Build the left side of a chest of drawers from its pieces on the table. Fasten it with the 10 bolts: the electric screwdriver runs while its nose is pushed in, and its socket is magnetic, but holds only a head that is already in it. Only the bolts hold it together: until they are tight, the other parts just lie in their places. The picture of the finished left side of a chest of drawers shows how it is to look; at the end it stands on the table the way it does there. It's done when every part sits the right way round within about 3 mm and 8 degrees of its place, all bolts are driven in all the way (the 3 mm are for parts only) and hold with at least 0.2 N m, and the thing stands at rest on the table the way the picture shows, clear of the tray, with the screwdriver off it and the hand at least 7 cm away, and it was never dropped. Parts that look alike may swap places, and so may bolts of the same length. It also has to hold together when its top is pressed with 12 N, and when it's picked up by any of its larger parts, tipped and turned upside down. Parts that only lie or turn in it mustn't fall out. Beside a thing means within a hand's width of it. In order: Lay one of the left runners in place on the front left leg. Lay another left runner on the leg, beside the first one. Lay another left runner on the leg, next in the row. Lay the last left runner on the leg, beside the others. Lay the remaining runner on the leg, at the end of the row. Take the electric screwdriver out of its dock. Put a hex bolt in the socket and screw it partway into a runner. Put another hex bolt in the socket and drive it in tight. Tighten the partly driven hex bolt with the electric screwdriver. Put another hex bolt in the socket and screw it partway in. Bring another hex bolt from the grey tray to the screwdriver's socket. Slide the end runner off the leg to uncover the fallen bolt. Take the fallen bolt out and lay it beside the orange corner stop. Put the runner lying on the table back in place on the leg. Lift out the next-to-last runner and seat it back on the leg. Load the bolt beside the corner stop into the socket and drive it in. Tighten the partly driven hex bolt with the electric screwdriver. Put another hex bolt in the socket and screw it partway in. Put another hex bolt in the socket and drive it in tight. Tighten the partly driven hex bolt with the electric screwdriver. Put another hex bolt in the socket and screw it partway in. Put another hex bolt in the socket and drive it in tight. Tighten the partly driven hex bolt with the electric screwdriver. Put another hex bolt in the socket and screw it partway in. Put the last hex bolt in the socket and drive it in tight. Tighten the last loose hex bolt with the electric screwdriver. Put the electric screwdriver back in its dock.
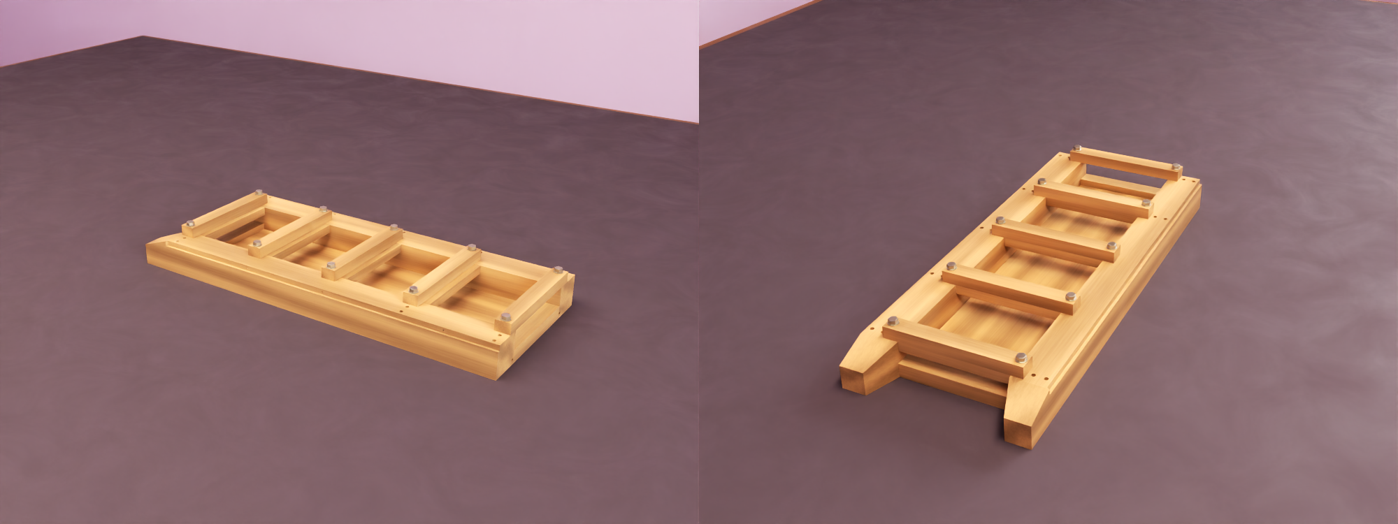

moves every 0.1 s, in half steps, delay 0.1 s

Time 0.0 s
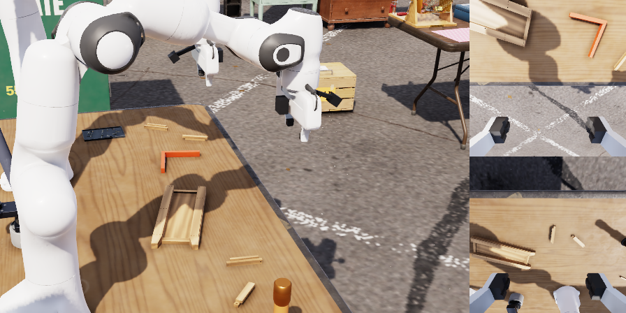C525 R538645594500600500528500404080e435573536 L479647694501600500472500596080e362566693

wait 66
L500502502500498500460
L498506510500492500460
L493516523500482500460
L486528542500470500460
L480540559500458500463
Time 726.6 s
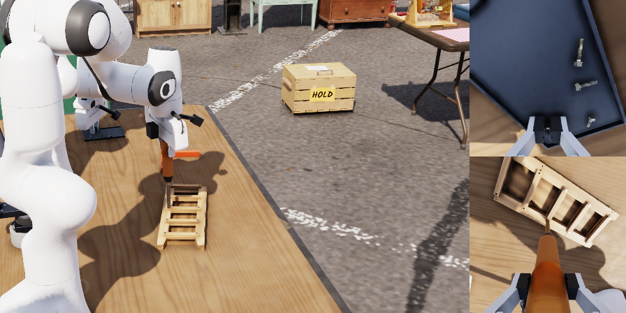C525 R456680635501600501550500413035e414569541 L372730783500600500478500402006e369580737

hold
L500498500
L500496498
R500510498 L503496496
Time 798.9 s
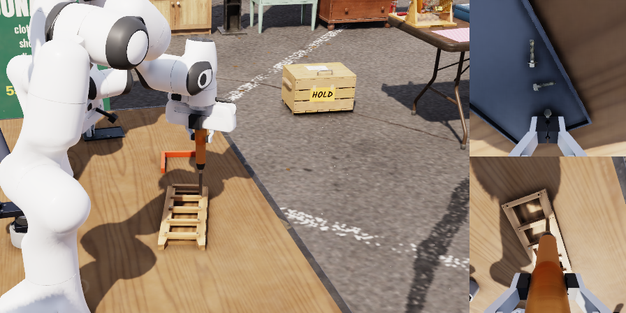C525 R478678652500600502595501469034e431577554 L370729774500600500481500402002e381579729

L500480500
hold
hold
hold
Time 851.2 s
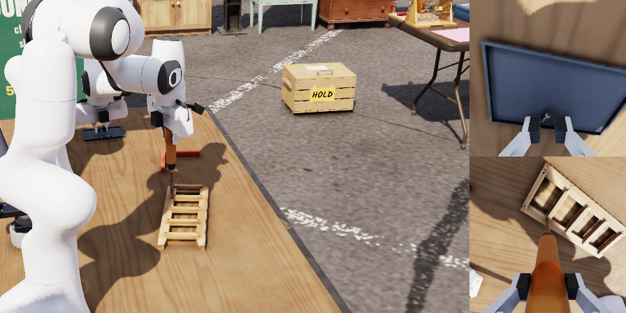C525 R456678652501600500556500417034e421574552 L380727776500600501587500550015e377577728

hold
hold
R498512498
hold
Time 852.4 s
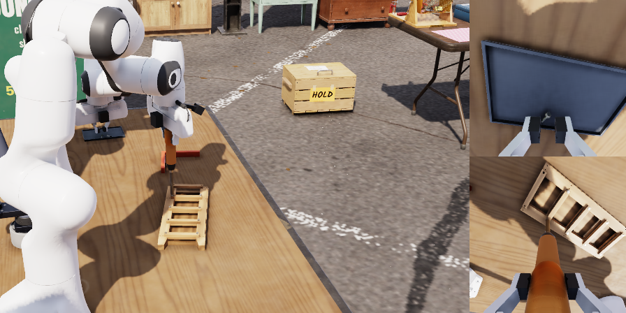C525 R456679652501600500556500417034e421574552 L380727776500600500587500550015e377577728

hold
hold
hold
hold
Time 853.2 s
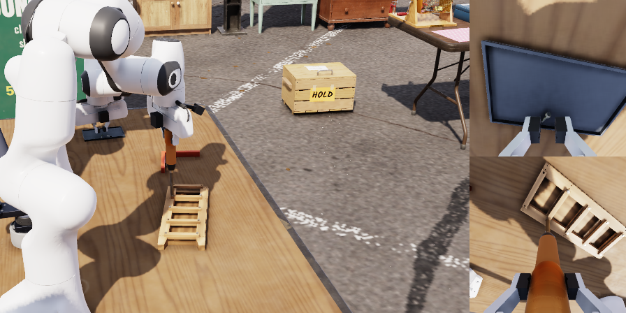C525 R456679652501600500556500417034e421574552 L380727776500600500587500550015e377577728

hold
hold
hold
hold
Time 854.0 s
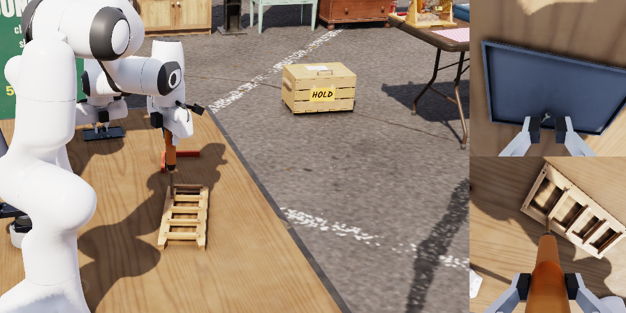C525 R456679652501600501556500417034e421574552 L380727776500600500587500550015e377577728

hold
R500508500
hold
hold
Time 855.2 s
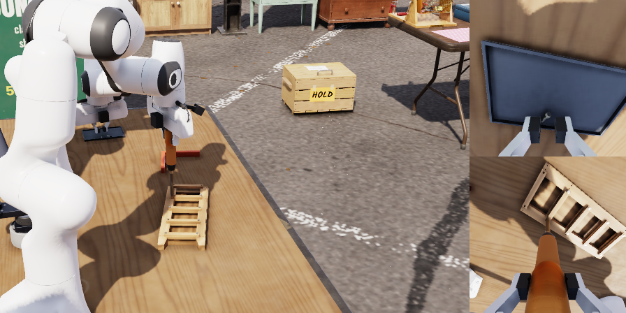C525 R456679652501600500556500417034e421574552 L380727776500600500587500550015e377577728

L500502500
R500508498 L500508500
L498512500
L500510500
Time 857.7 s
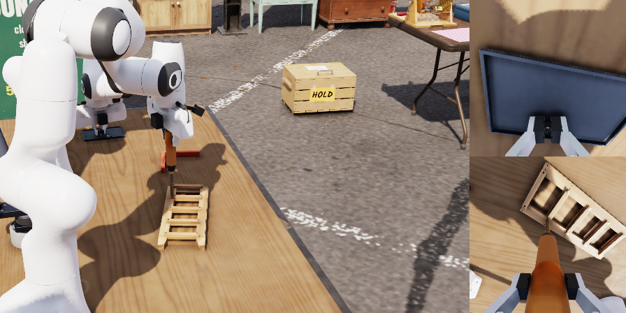C525 R456680652501600500556500417034e421574552 L378729777500600501587500550006e377579732

L489502506
L495504503
hold
R500510498 L498502500
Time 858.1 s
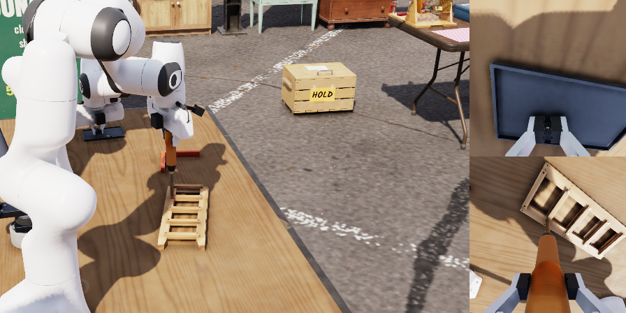C525 R456680652501600500556500417034e421574552 L376730778500600500587500550006e376580733

L498502500
L500502500500500500514
L500500500500500500508
hold
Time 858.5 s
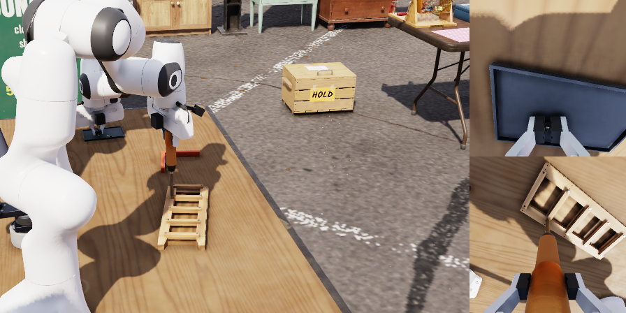C525 R457680652501600500556500417034e421574552 L376730778500600501587500550010e376580734

hold
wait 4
L500498500
L500494500
L500490500
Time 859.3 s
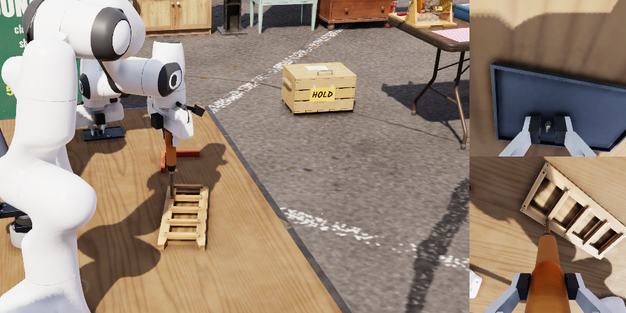C525 R457680652501600500556500417034e421574552 L376730778500600500587500550014e376579733

L502486500
L502486498500500500496
L506490489
L510496482
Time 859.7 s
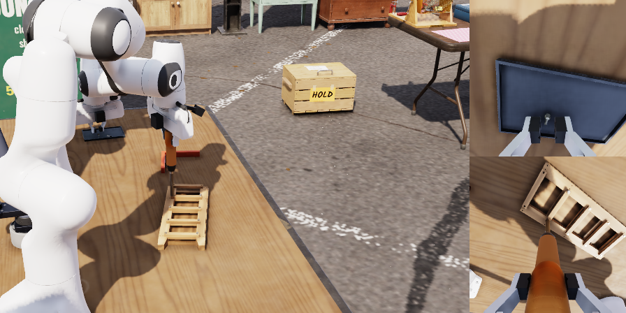C525 R457680652501600500556500417034e421574552 L376727777500600500586500550010e376577729

L512498480
L509500483
hold
hold
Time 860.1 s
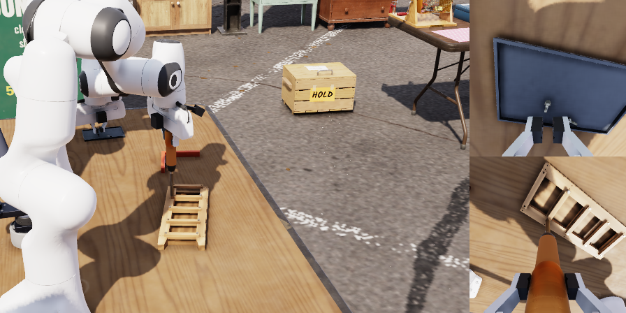C525 R457680652501600500556500417034e421574552 L379726774500600501586500550010e376577728

L500500500
hold
Re508502500 Le407494529
hold
hold
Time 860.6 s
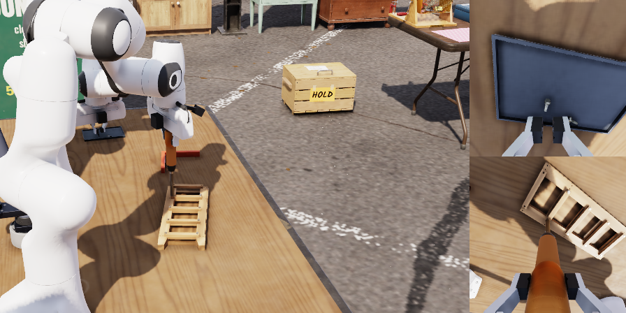C525 R456680652501600500556500417034e422574552 L378727775499600500586501550010e371577730

R498510498
hold
hold
L500502500
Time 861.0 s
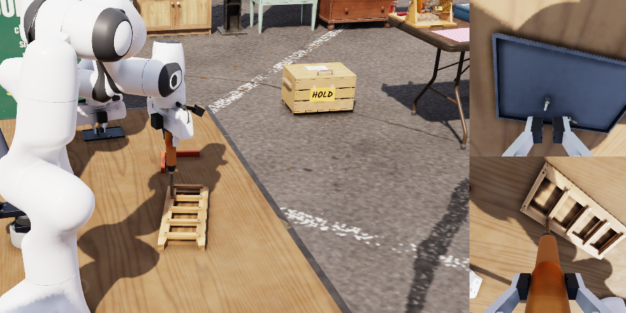C525 R456680652501600501556500417034e422574552 L379726774499600501586500550010e365576731

hold
L500500500
hold
R502508498
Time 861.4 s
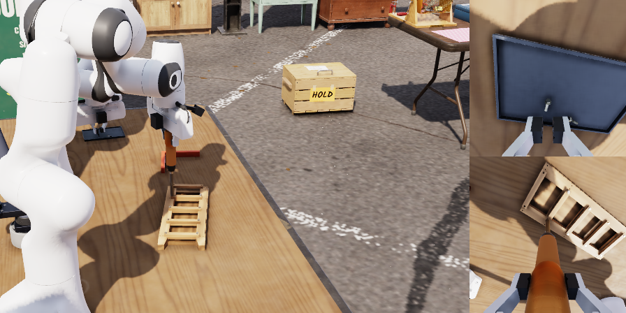C525 R456680652501600500556500417034e422574552 L379726774500600501586500550010e364576731

R510500500501500506500
R525494499502500513500
R543498498502500523500
R557502501500502531500
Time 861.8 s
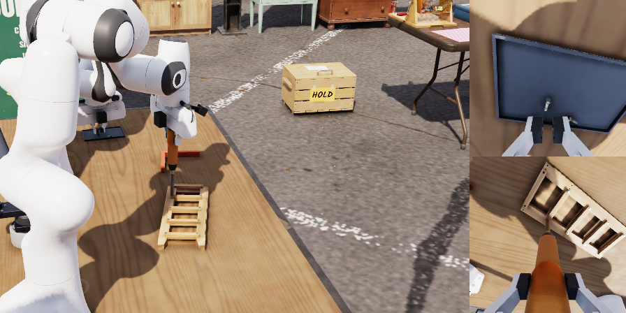C525 R460679652493600501557505418034e426575553 L379726774500600501586500550010e364576731

R563508500499502536500
R561512502499500536500
R557516501499500535500
R549516499500502531500
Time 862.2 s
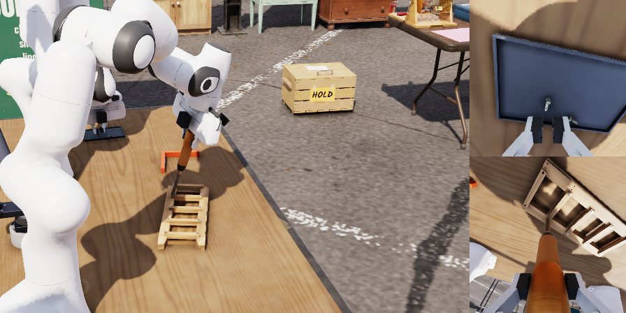C525 R472681652466594500553520418034e439583558 L379726774500600501586500550010e364576731

R533506498500502520500
R512496500
R502488502
R504486501
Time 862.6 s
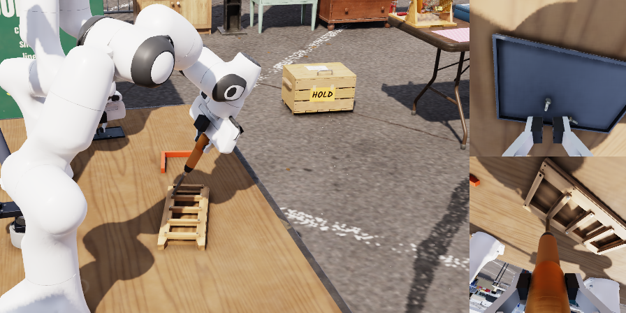C525 R478682652455589500550526417034e443586559 L379726774500600501587500550010e364576731

R506480501500500492500
R506474501499500482500
R502468500501500472500
R500468498501500464500
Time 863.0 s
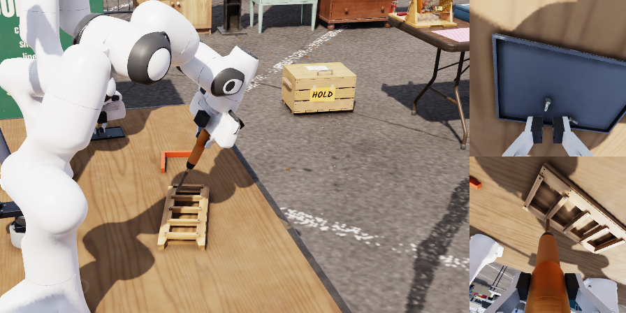C525 R479678652463593500552521417034e439583557 L379726774500600501587500550010e364576732

R496474499500500457500
R492486500500500457500
R494498499501500465500
R496504499501498476500
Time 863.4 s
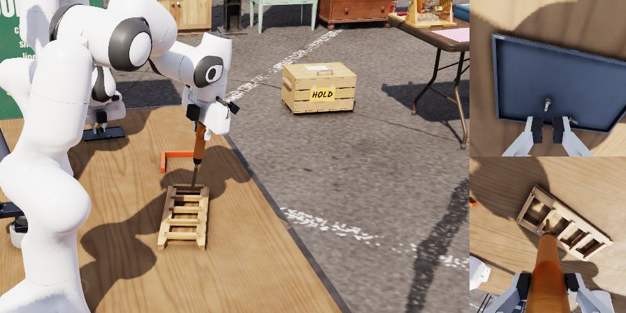C525 R478674652492600501556505417034e430577554 L379726774500600500587499550010e364576732

R498504500500498488500
R498504500
hold
hold
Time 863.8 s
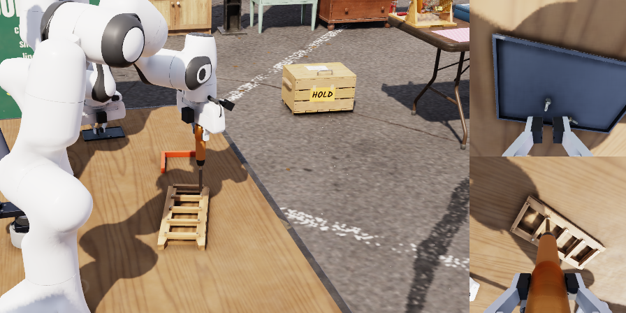C525 R478675652500600501556501417034e429577553 L379726774500600501586500550010e364576732

R500498500500500498500
hold
hold
hold
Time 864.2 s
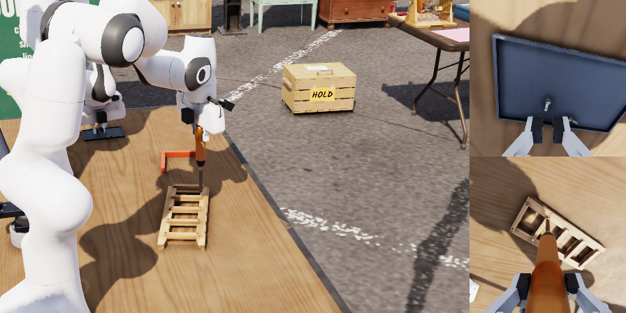C525 R478675652501600501556500417034e429576553 L379726774500600501586500550010e364576731

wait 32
R500500502 L500502500500506500500
R502506502 L498506500500514500500
R502510500 L498506500500520500500
R502510498 L498504500500522500500
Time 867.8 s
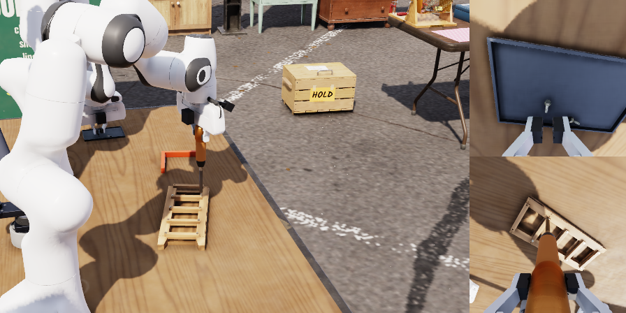C525 R478677652501600501556500417034e429577554 L379727773500600500591500542010e364577733

R500508500 L498502500500518500500
R500510500 L498504500
R500512500 L500506502
R500514500 L500508500
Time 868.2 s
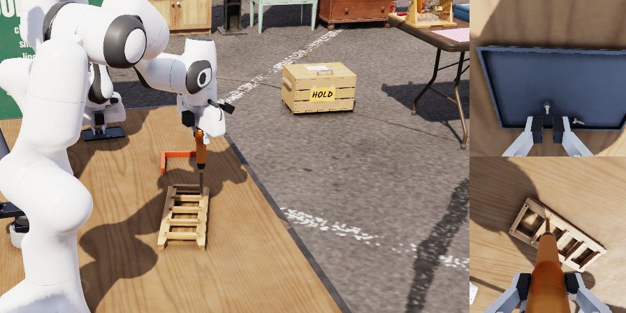C525 R478678652501600501556500417034e430577554 L378728774500600500594500535010e364577734

R500512500 L500508500
L500508500
R498510502 L500506500
R498510500 L500506500
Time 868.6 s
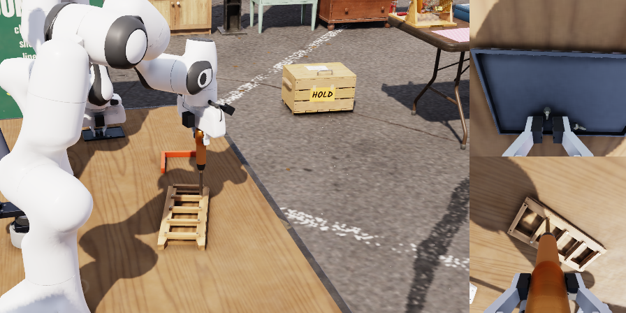C525 R478678652501600500556500417034e430578555 L378730774500600500594500535010e365578736

hold
R500506498 L500502498
R500508498
R500510500 L500502500
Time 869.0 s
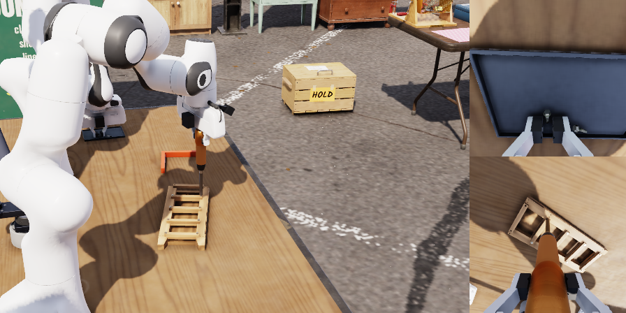C525 R478679652501600501556500417034e430577554 L378730774500600500594500535010e365579736

hold
R500510500 L500502500
hold
hold
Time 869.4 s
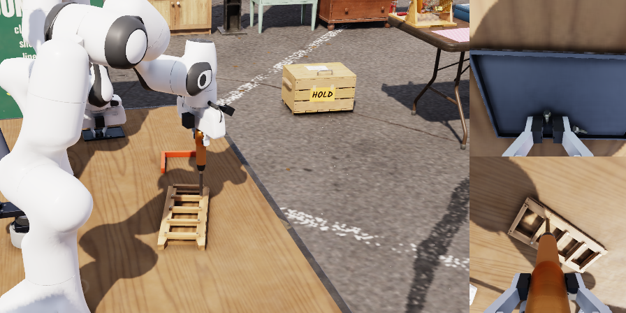C525 R478679652501600501556500417034e430578555 L378730774500600500594500535010e365579737

hold
hold
R500510500
hold
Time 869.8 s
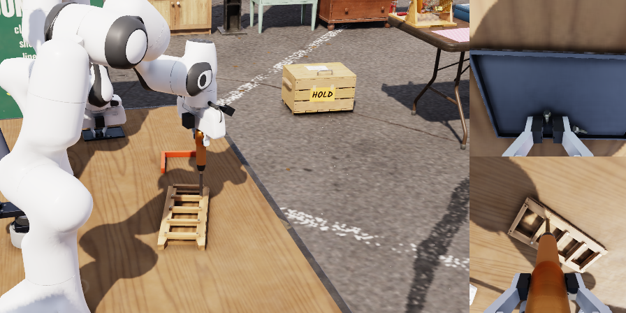C525 R478679652501600501556500417034e430578555 L378730774500600500594500535010e365579737

hold
hold
hold
hold
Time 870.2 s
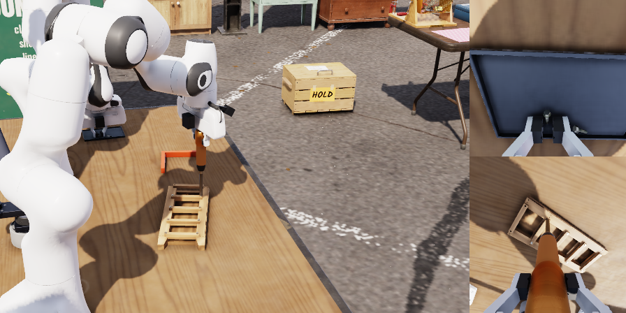C525 R478679652501600500556500417034e430578555 L378730774500600500594500535010e365579737

hold
hold
R500510500
hold
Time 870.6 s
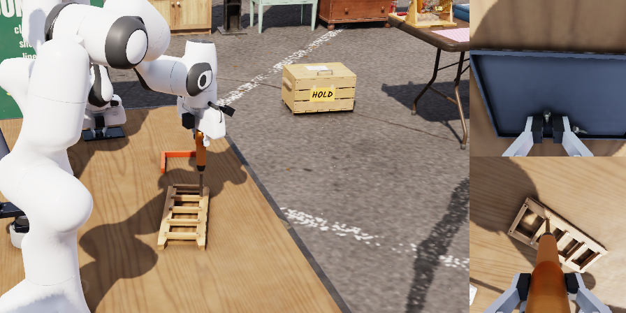C525 R478679652501600500556500417034e430578555 L378730774500600500594500535010e365579737

hold
hold
hold
R498510498
